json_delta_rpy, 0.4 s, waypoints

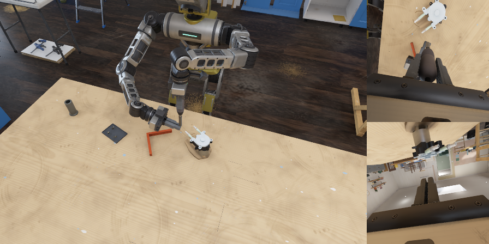R 526 83 154, 1 98 -22, -100 0 -1, 4. L 524 95 306, 2 -1 -100, 99 16 2, 32. Base. Camera 1172 332 1002, -61 -21 -76, -32 95 -1

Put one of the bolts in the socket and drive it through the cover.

{"right": {"rotation": {"roll": 0.2, "pitch": 0.0, "yaw": 0.0}, "grip": 0.17}, "left": {"position": {"x": -0.5, "y": 0.1, "z": 0.4}, "rotation": {"roll": 0.1, "pitch": 0.3, "yaw": 0.0}, "grip": 0.20}}
